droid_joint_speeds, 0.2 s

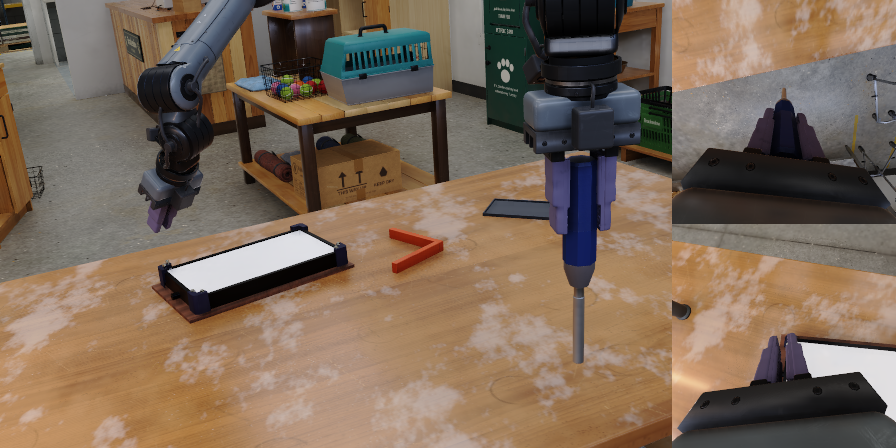R joints 66 40 -102 64 -67 -40 16, 533 -471 137, 13 -57 -81, -98 -22 -1, 12. L joints 107 62 -125 118 -69 -2 -161, 400 339 306, 0 1 -100, -83 56 0, 30. Torso joints 574. Base. Camera 976 805 583, -50 -79 -35, -82 56 -10

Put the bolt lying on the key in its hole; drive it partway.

[0.02, -0.01, 0.00, -0.04, 0.01, 0.01, -0.03, 0.87, 0.00, -0.03, 0.01, -0.03, 0.01, 0.01, 0.00, 1.00, 0.000, 0.039, -0.017, 0.09]
